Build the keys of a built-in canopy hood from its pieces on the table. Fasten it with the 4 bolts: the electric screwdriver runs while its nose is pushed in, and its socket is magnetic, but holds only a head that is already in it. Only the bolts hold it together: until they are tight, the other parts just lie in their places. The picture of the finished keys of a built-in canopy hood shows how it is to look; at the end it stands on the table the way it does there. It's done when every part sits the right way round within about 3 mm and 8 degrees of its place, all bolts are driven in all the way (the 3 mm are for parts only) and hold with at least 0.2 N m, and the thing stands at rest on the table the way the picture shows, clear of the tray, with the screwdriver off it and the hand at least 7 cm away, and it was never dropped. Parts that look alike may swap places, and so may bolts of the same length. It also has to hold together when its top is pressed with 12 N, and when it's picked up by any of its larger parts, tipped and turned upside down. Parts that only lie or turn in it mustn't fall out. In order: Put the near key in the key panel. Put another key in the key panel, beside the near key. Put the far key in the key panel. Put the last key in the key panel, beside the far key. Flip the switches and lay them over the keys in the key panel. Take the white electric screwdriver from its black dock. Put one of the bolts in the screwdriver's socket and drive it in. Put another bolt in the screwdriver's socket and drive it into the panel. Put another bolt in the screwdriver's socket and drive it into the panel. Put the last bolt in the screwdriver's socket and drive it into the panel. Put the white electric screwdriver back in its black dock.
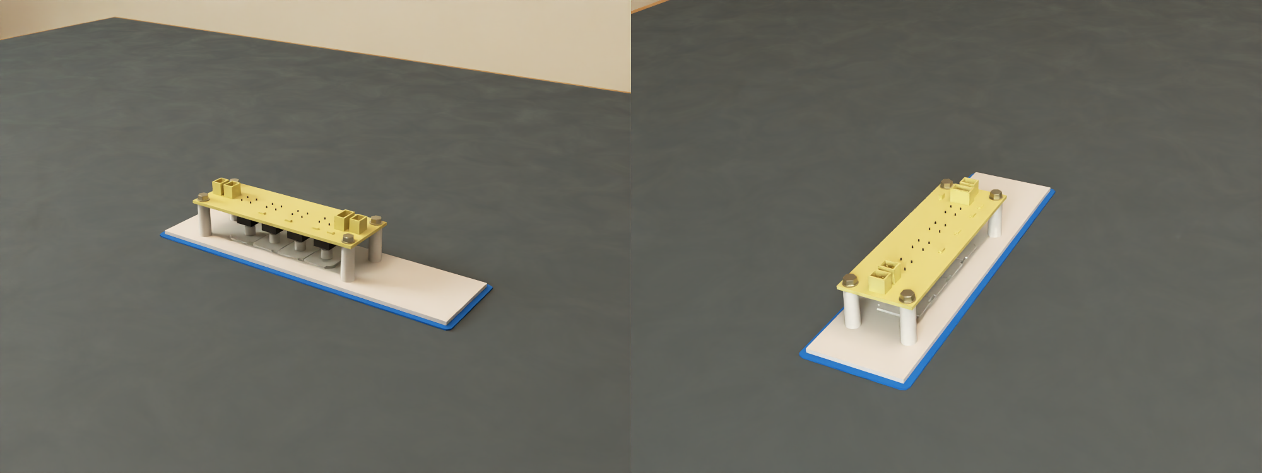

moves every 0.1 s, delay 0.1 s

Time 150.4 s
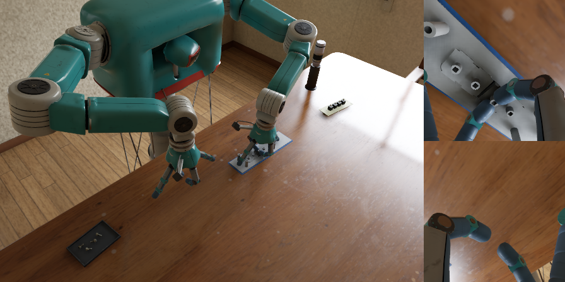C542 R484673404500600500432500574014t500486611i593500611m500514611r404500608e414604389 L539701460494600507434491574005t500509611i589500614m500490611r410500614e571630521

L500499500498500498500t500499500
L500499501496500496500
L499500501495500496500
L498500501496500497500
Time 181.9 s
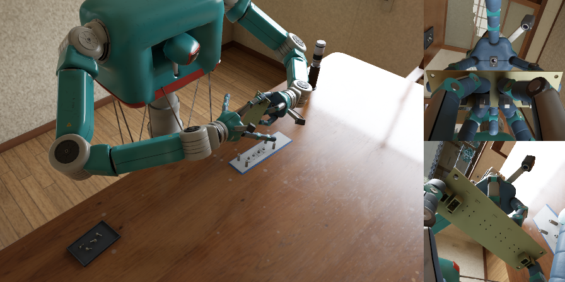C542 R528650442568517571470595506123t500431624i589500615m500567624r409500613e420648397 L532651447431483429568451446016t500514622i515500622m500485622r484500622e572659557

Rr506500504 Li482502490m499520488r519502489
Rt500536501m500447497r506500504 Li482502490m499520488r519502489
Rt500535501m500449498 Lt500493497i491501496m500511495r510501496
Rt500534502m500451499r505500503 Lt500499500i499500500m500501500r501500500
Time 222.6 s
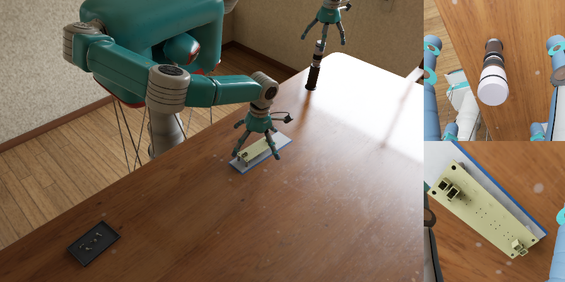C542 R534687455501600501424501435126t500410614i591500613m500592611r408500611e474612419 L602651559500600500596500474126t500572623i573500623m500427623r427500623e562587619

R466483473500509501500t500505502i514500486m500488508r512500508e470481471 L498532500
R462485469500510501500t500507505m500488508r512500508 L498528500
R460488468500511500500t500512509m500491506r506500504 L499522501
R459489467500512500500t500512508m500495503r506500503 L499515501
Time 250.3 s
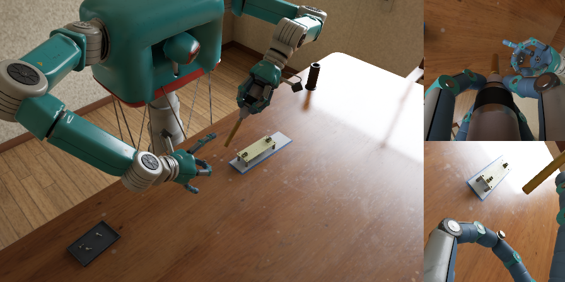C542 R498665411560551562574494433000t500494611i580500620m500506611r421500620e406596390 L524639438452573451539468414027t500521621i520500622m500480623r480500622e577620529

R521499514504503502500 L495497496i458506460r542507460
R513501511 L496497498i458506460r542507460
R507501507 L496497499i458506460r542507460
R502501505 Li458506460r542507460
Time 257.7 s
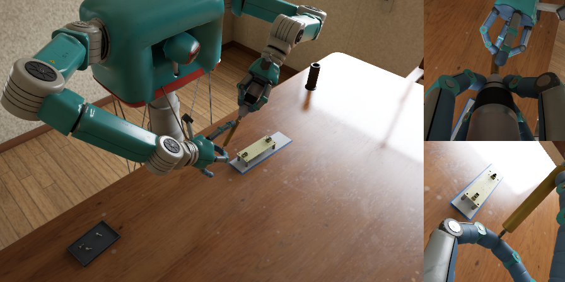C542 R507662421561550562571500430000t500495610i580500620m500505610r421500620e415594390 L524637438455574450427437474027t500521621i520500622m500480622r480500622e576619527

L500496502i458506460r542507461
L499498501i458506460r542507461
Li458506460r542507461
Rt500503499 Li458506460r542507461
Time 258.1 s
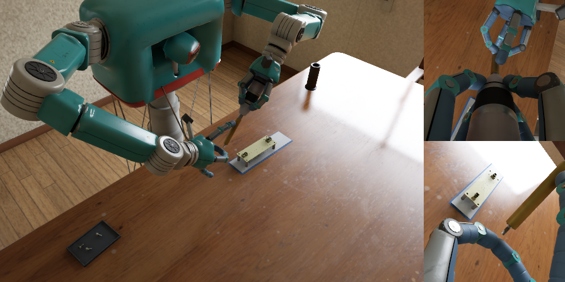C542 R507662421561550562571500430000t500495610i580500620m500505610r421500620e415595390 L524636438455574450427437474027t500521621i520500622m500480622r480500622e577619528

Li458506460r542507461
Li458506460r542507461
Rt500503498 Li458506460r542507461
Rm500495497 L499497501i458506460r542507461
L498496502500500501500i458506460r542507461
Li458506460r542507461
Li458506460r542507461
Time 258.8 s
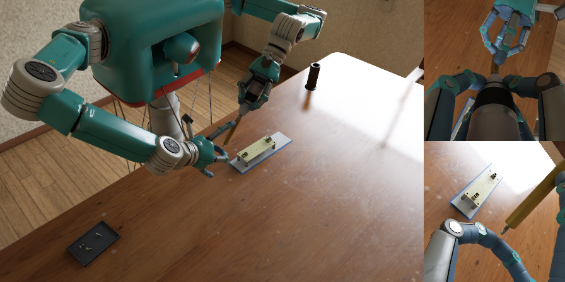C542 R507662421561550562571500430000t500496611i580500620m500505610r421500620e415595390 L524636438454573450427437474027t500521621i520500622m500480622r480500622e577619528

Li458506460r542507461
Li458506460r542507461
Li458506460r542507461
Li458506460r542507461
Li458506460r542507461
Li458506460r542507461
Li458506460r542507461
Li458506460r542507461
Li458506460r542507461
Li458506460r542507461
Li458506460r542507461
Li458506460r542507461
Li458506460r542507461
Li458506460r542507461
Li458506460r542507461
R497498498t500501499i503500498m500497498r496500498 L500497501i458506460r542507460
R493498495t500498500i510500494m500501500r488500493 L501496502i458506460r542507460
R488499490t500493501i511500493m500506501r486500491 L502494503i458506460r542507460
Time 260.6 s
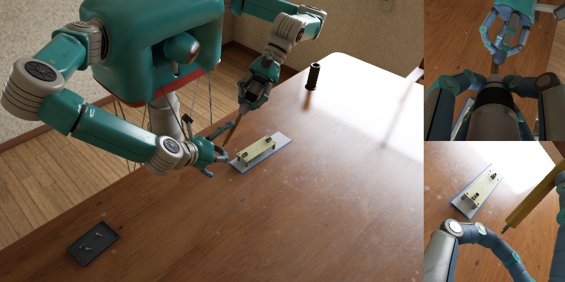C542 R507662420561550562571500430000t500496611i580500620m500505610r421500620e415594390 L524636438454573450427437474027t500521621i520500622m500480622r480500622e577619528

R483499486499499500500i511500492m500507500 L502494505501499500500i458506460r542507460
R478500483495497499500t500495500i509500493r492500493 L502495506503497501500i458506460r542507460
R475501482491495497500 L502497507506494502500i458506460r542507460
R472503483486491496500m500501501 L502501508510489503500i458506460r542507460
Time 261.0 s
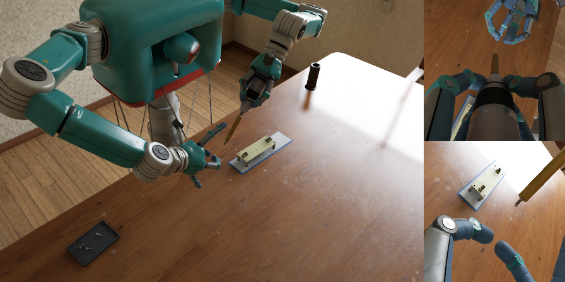C542 R500663414560551562573498431008t500489611i592500612m500511610r407500611e409594391 L525635440455574450428437471027t500521621i520500622m500480622r480500622e577618529

R471506484481488496500 L502504510514484503500i458506460m500537468r542507460
R471507486478485495500r499500500 L501507511517481504500i458506460r542507460
R471507487477483495500 L501508512518479505500i458506460r542507460
R470507487476482495500 L500508512518477504500i458506460r542507460
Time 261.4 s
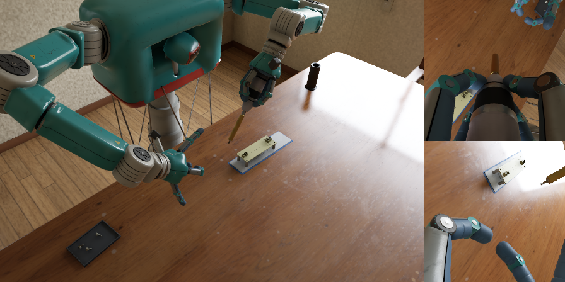C542 R489666407554562556582476448010t500488611i596500609m500512611r404500608e402591392 L526637444461581456441441445027t500521621i520500622m500481622r480500622e578615529

R471507488477481496500 L500508512518477503500i458506460r542507460
R471508488478480497500 L500508511517476503500i458506460r542507460
R471508488478479498500 L500509511517475503500i458506460r542507460
R471507488479478498500 L501508511516475501500i458506460r542507460
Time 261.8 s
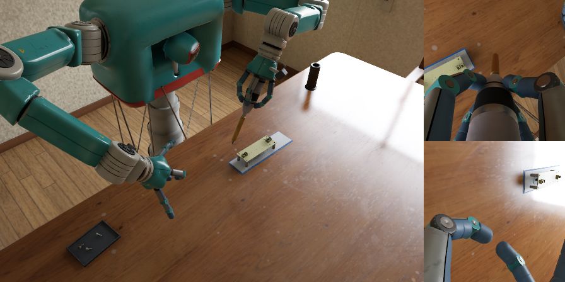C542 R476670400545576547589458484010t500488611i596500609m500512611r404500609e395588394 L527642448469589466469457415027t500521621i520500622m500481622r480500622e577611528

R471507488480477499500 L500508512515475500500i458506460r542507460
R471508488481476500500 L500510511514475500500i458506460r542507460
R472508488482476501500e487502504 L500511509513475500500i458506460r542507460
R472508487482476502500 L500514506511479499500i458506460r542507460
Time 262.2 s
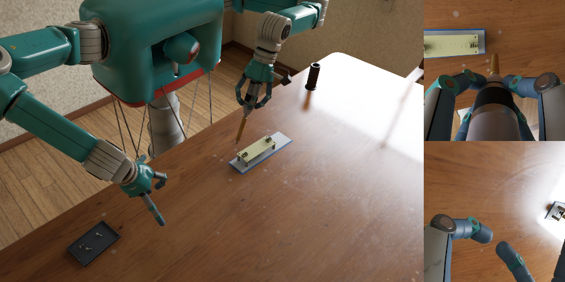C542 R463674394533588535586457528010t500488611i596500609m500512611r404500609e389587396 L527647453478595477504477403027t500521621i520500622m500481622r480500622e576609526

R471508487483475502500 L499515504509483499500i458506460r542507460
R471507487485474503500 L499514502506489499500i458506460r542507460
R471508488486474504500 L499513501503494499500i458506460r542507460
R472510488486474505500 L498508501i458506460r542507460
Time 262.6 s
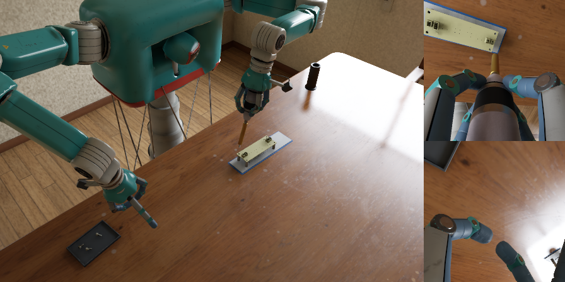C542 R451679388520596522569471566010t500488611i596500609m500512611r404500609e384588398 L527655455483597485529490405027t500521621i520500622m500481622r480500622e575609524

R472511488487474506500e491505503 L499503501500499500500i458506460r542507460
R472513488489476506500 Li458506460r542507460
R473516488490478506500 Li458506460r542507460
R477518490492483505500 Li458506460r542507460
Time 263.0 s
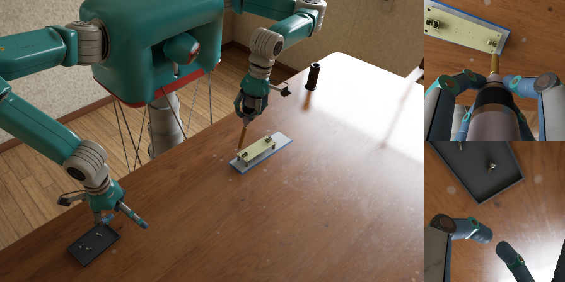C542 R439685382507599508540490591010t500488611i596500609m500512611r404500609e380590399 L527658455484598486531491405027t500521621i520500622m500481622r480500622e575611524

R483519493495488504500 Li458506460r542507460
R490518496498494502500e502509496 Li458506460r542507460
R495515498499498501500 Li458506460r542507460
R498509500 Li458506460r542507460
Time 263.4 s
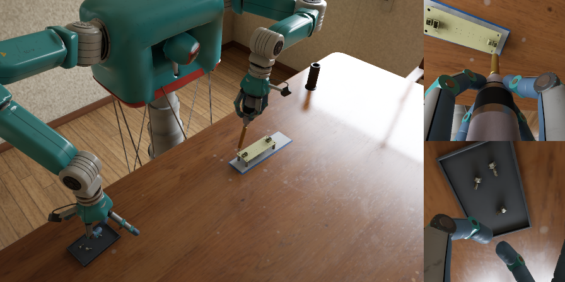C542 R431693378500600501521499598010t500488611i596500609m500512611r404500609e380592398 L527658455484598485531491405027t500521621i520500622m500481622r480500622e575611524

R499503501 Li458506460r542507460
R499500501 Li458506460r542507460
Li458506460r542507460
Li458506460r542507460
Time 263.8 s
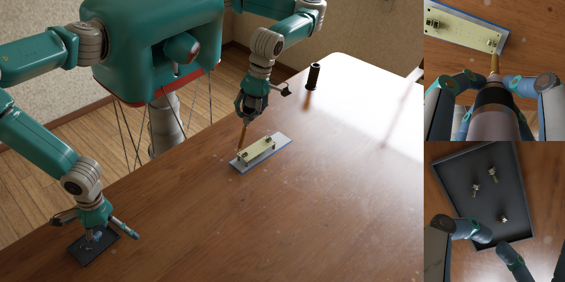C542 R431696378500600501521500598010t500488611i596500609m500512611r404500609e381594397 L527658455484598486531491405027t500521621i520500622m500481622r480500622e575611524

Li458506460r542507461
Li458506460r542507461
Li458506460r542507460
Li458506460r542507460
Li458506460r542507460
Li458506460r542507461
Li458506460r542507461
Li458506460r542507460
L499498501i458506460r542507460
L499499501i458506460r542507460
L499501501i458506460r542507461
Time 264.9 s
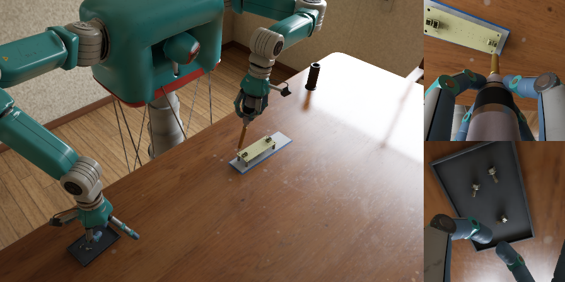C542 R431696378500600500521500598010t500488611i596500609m500512611r404500609e381594397 L527658455484598485531491405027t500521621i520500622m500481622r480500622e575611524

L499502501i458506460r542507461
L499503501i458506460r542507460
L499502501i458506460r542507460
L500501501i458506460r542507460
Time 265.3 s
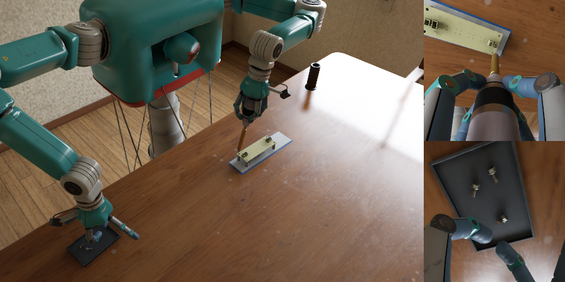C542 R431696378500600500521500598010t500488611i596500609m500512611r404500609e381594397 L527660455484598486531491405027t500521621i520500622m500481622r480500622e575612524

L500501501i458506460r542507461
L500501501i458506460r542507461
L499501501i458506460r542507460
L499500501i458506460r542507460
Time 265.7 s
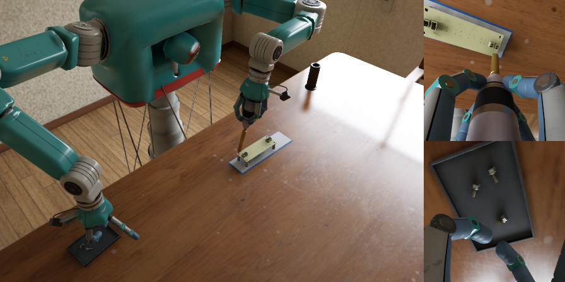C542 R431696378500600500521500598010t500488611i596500609m500512611r404500609e381594397 L527662455484598485531491405027t500521621i520500622m500481622r480500622e575613524

L499499501i458506460r542507460
Li458506460r542507461
L500498502i458506460r542507461
Li458506460r542507461
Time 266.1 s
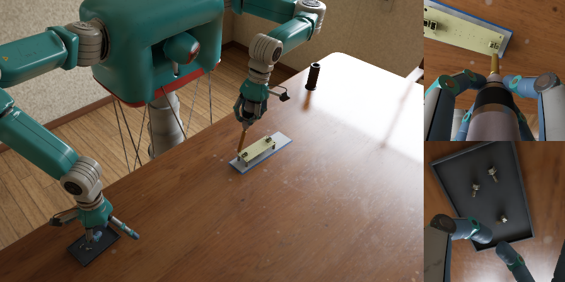C542 R431696378500600500521500598010t500488611i596500609m500512611r404500609e381594397 L527662455484598485531491405027t500521621i520500622m500481622r480500622e575613524

L501499502i458506460r542507461
L502499502i458506460r542507461
L502499502i458506460r542507461
L500497501501500499500i458506460r542507460
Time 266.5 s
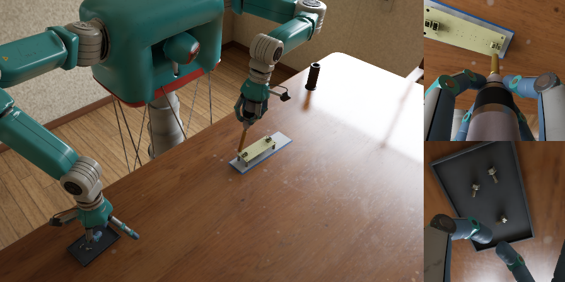C542 R431696378500600500521500598010t500488611i596500609m500512611r404500609e381594397 L528663456484598485531491405027t500521621i520500622m500481622r480500622e575614525

L496496498504500496500i458506460r542507461
L492495494507500493500t500475484i458506460r542508461
L490495491508500492500i458506460r542508461
L490496490507500492500i458506460r542508461
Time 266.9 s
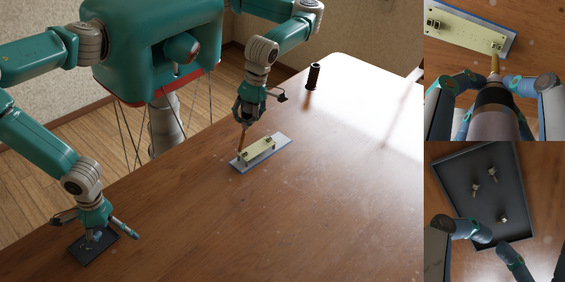C542 R431696378500600500521500598010t500488611i596500609m500512611r404500609e381594397 L526662454490599492531496405027t500521621i520500622m500481622r480500622e572612520

L490497491507500492500i458506460r542508461
L490497492506500493500i458506460r542508461
L493498496i458506460r542508461
Li458506460r542507460
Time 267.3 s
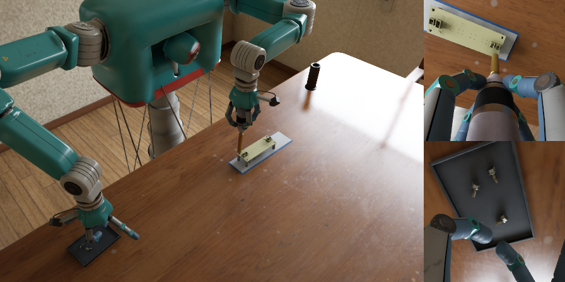C542 R431696378500600500521500598010t500488611i596500609m500512611r404500609e381594397 L522662450500600502531502405027t500521621i520500622m500481622r480500622e564608510

Li458506460r542507460
Li458506460r542508461
L499497500i458506460r542508461
Li458506460r542507461
Li458506460r542507460
L499498500i458506460r542507460
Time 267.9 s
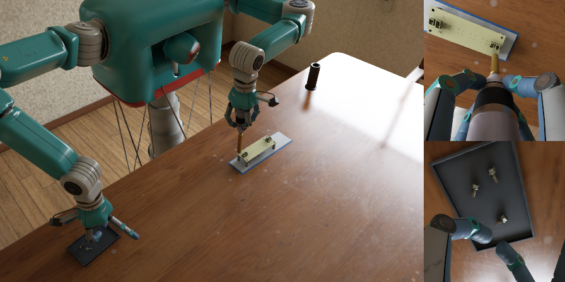C542 R431696378500600500521500598010t500488611i596500609m500512611r404500609e381594397 L522662450500600502531502405027t500521621i520500622m500481622r480500622e563608509

L500499501i458506460r542507461
Li458506460r542508461
L501499502i458506460r542508461
L499498502i458506460r542508461
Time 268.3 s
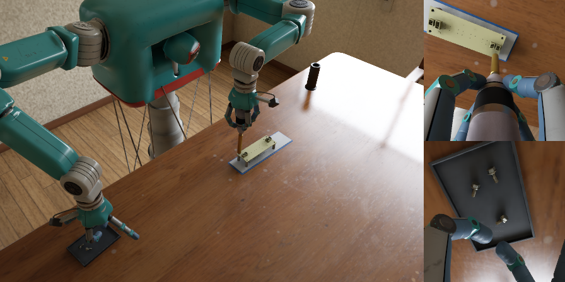C542 R431696378500600501521500598010t500488611i596500609m500512611r404500609e381594397 L522663450500600502531502405027t500521621i520500622m500481622r480500622e563608509

L498498502i458506460r542508461
L497498500i458506460r542508461
L497498499i458506460r542508461
L499498498i458506460r542508461
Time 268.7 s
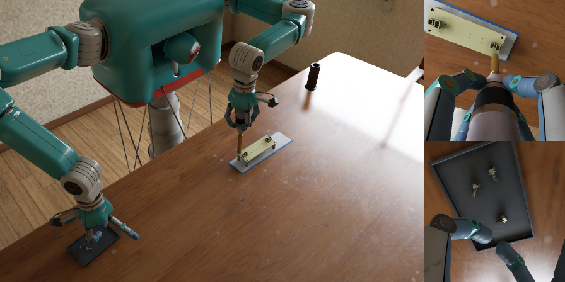C542 R431696378500600500521500598010t500488611i596500609m500512611r404500609e381594397 L522663450500600502531502405027t500521621i520500622m500481622r481500622e563608509

L500498498i458506460r542508461
L502498499i458506460r542508461
L502498501i458506460r542507461
L501498502i458506460r542507461
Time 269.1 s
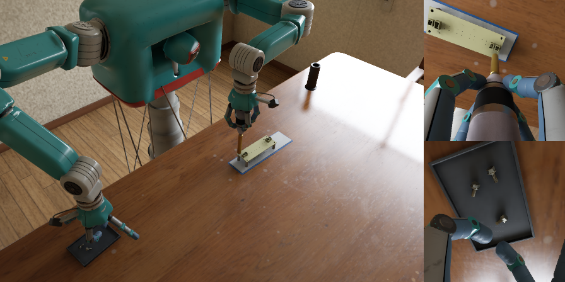C542 R431696378500600500521500598010t500488611i596500609m500512611r404500609e381594397 L522663450500600502531502405027t500521621i520500622m500481622r480500622e562608509

L500499503i458506460r542508461
L499499502i458506460r542508461
L498500500i458506460r542508461
Li458506460r542508461
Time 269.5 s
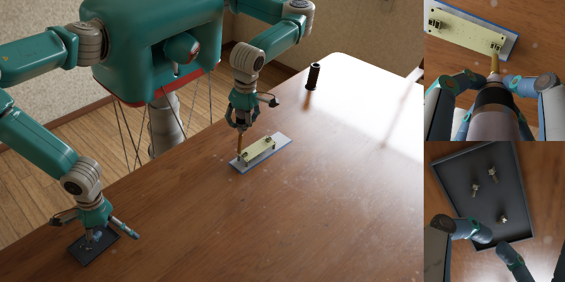C542 R431696378500600500521500598010t500488611i596500609m500512611r404500609e381594397 L522663451499600502531502405027t500521621i520500622m500481622r480500622e563608510

L499501500i458506460r542508461
L499502501i458506460r542508461
L499502501i458506460r542508461
Li458506460r542508461
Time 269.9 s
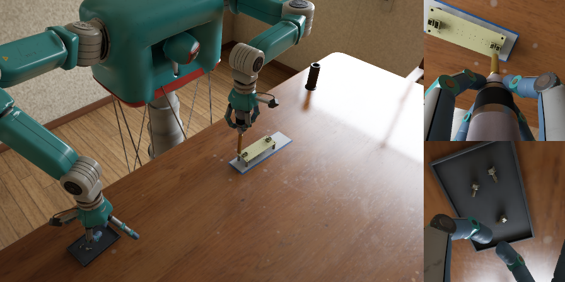C542 R431696378500600500521500598010t500488611i596500609m500512611r404500609e381594397 L522664450500600502531502405027t500521621i520500622m500481622r480500622e563609509

L499502500i458506460r542508461
Li458506460r542508461
Li458506460r542508461
Li458506460r542508461
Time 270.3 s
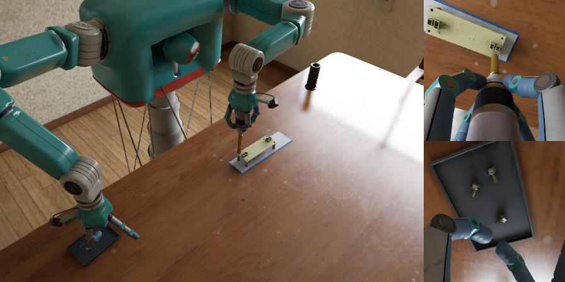C542 R431696378500600500521500598010t500488611i596500609m500512611r404500609e381594397 L522664450500600502531502405027t500521621i520500622m500481622r481500622e563609509

L500502500i458506460r542508461
Li458506460r542508461
L499502501i458506460r542508461
Li458506460r542508461
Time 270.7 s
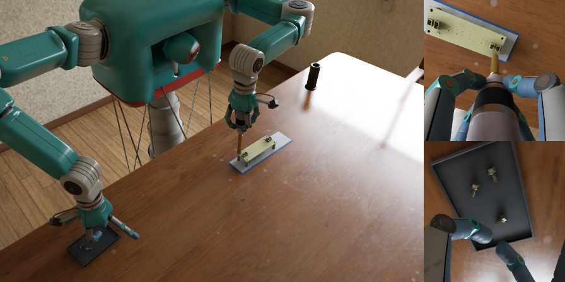C542 R431696378500600500521500598010t500488611i596500609m500512611r404500609e381594397 L522664450500600502531502405027t500521621i520500622m500481622r480500622e563609509

L499502500i458506460r542508461
Li458506460r542508461
L499502500i458506460r542508461
Li458506460r542508461
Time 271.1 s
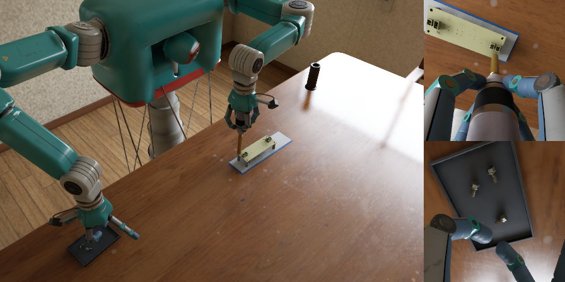C542 R431696378500600500521500598010t500488611i596500609m500512611r404500609e381594397 L522664450500600502531502405027t500521621i520500622m500481622r481500622e563609509

L500503501i458506460r542508461
Li458506460r542508461
Li458506460r542508461
L499502500i458506460r542508461
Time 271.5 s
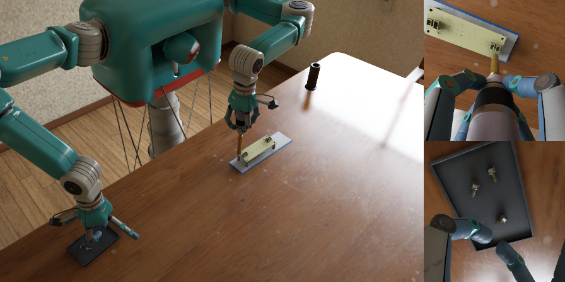C542 R431696378500600500521500598010t500488611i596500609m500512611r404500609e381594397 L522665450500600502531502405026t500521621i520500622m500481622r480500622e563609509

Li458506460r542508461
L499503501i458506460r542508461
Li458506460r542508461
Li458506460r542508461
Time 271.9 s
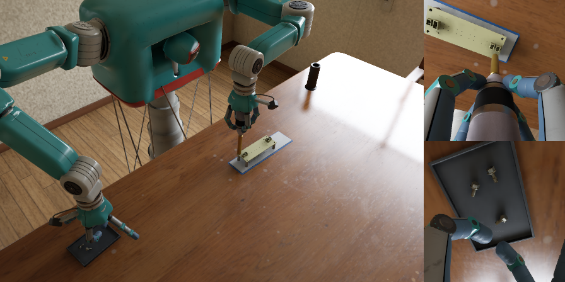C542 R431696378500600500521500598010t500488611i596500609m500512611r404500609e381594397 L522665450500600502531502405026t500521621i520500622m500481622r481500622e563609509

Li458506460r542508461
Li458506460r542508461
Li458506460r542508461
Li458506460r542508461
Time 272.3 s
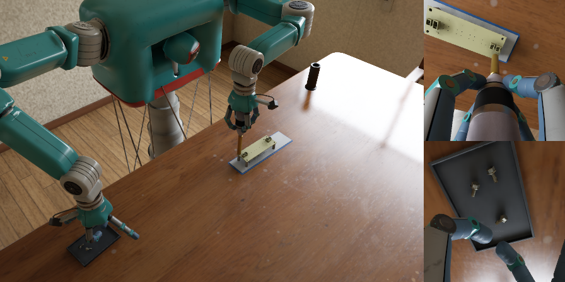C542 R431696378500600500521500598010t500488611i596500609m500512611r404500609e381594397 L522665450500600502531502405027t500521621i520500622m500481622r480500622e563609509

Li458506460r542508461
Li458506460r542508461
Li458506460r542508461
Li458506460r542508461
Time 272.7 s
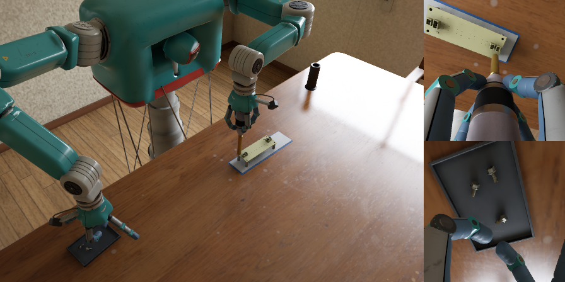C542 R431696378500600500521500598010t500488611i596500609m500512611r404500609e381594397 L522665450500600502531502405027t500521621i520500622m500481622r480500622e563609509

Li458506460r542508461
Li458506460r542508461
L500500501499500502500i458506460r542508461
L502497503497500503500i458506460r542508461
L506497507494500506500i458506460r542508461
L510500510491500510500i458506460r542508461
L512501513489500512500i458506460r542508461
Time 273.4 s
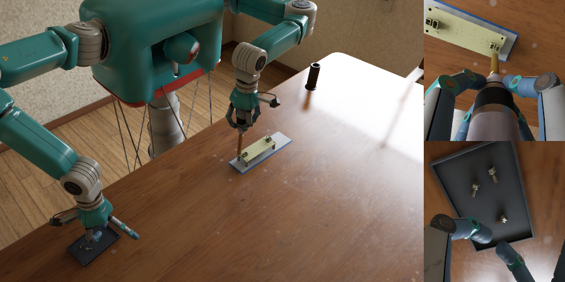C542 R431696378500600501521500598010t500488611i596500609m500512611r404500609e381594397 L523664452496600498531499405027t500521621i520500622m500481622r480500622e566610513

L512502514488500512500i458506460r542508461
L512504513488500512500i458506460r542508461
L512505513488500512500i458506460r542508461
L512506513488500513500i458506460r542508461
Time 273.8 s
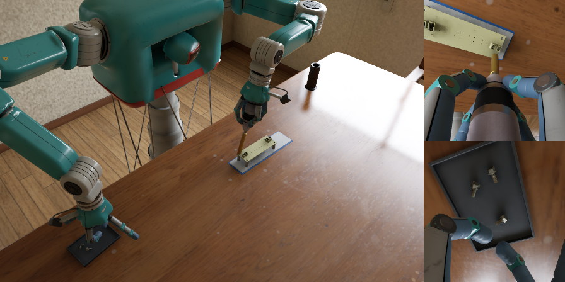C542 R431696378500600501521499598010t500488611i596500609m500512611r404500609e381594397 L528665457480596481532488406027t500521621i520500622m500481622r481500622e577616528

L512507512488500513500i458506460r542508461
L510506510489501511500i458506460r542508461
L508504508491501509500i458506460r542508461
L505500506494500506500i458506460r542508461
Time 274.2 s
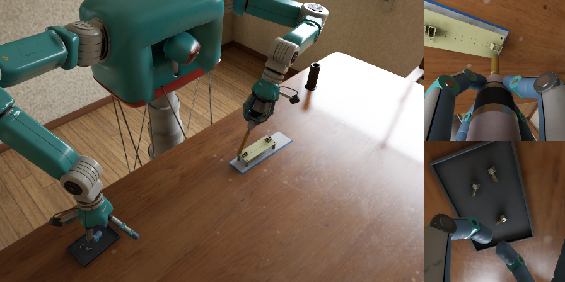C542 R431696378500600500521500598010t500488611i596500609m500512611r404500609e381594397 L533668461465587465535478409027t500521621i520500622m500481622r480500622e583625545

L504495505497500503500i458506460r542508461
L504489505i458506460r542508461
L504487506499500501500i458506460r542508461
L504486506i458506460r542508461
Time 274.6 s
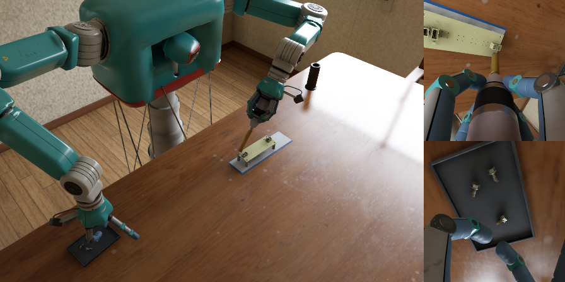C542 R431696378500600501521500598010t500488611i596500609m500512611r404500609e381594397 L535667464460583461536475410027t500521621i520500622m500481622r480500622e584627551

L505487505500500500500i458506460r542508461
L503490503i458506460r542508461
Li458506460r542508461
Li458506460r542508461
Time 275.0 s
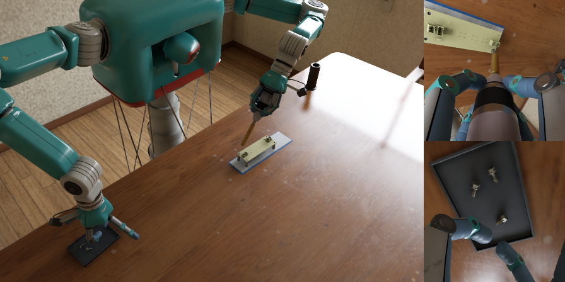C542 R431696378500600500521500598010t500488611i596500609m500512611r404500609e381594397 L537663465459582460536475410027t500521621i520500622m500481622r480500622e585625554

Li458506460r542508461
Li458506460r542508461
Li458506460r542508461
Li458506460r542508461
Li458506460r542508461
Li458506460r542508461
Li458506460r542508461
Li458506460r542508461
Li458506460r542508461
Li458506460r542508461
Li458506460r542508461
Li458506460r542508461
Li458506460r542508461
Li458506460r542508461
Li458506460r542508461
Li458506460r542508461
Li458506460r542508461
Li458506460r542508461
Li458506460r542508461
Li458506460r542508461
Li458506460r542508461
Li458506460r542508461
Li458506460r542508461
Li458506460r542508461
Li458506460r542508461
Li458506460r542508461
Li458506460r542508461
Li458506460r542508461
Li458506460r542508461
Li458506460r542508461
Li458506460r542508461
Li458506460r542508461
Li458506460r542508461
Li458506460r542508461
Li458506460r542508461
Li458506460r542508461
Li458506460r542508461
Li458506460r542508461
Li458506460r542508461
Li458506460r542508461
Li458506460r542508461
Li458506460r542508461
Li458506460r542508461
Li458506460r542508461
Li458506460r542508461
Li458506460r542508461
Li458506460r542508461
Li458506460r542508461
Li458506460r542508461
Li458506460r542508461
R499499500 Li458506460r542508461
R498501501 Li458506460r542508461
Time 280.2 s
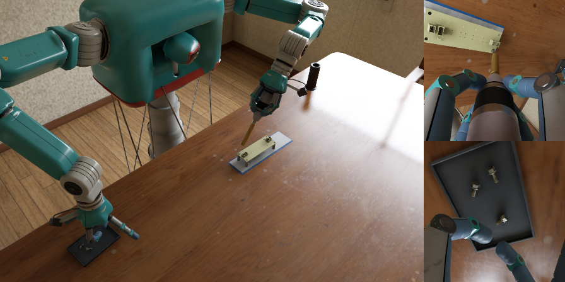C542 R431696378500600500521500598010t500488611i596500609m500512611r404500609e381594397 L537663465459582461536475410027t500521621i520500622m500481622r480500622e585625554

R496504501500499500500 Li458506460r542508461
R495506501 Li458506460r542508461
R494507501500499500500 Li458506460r542508461
R494507501 Li458506460r542508461
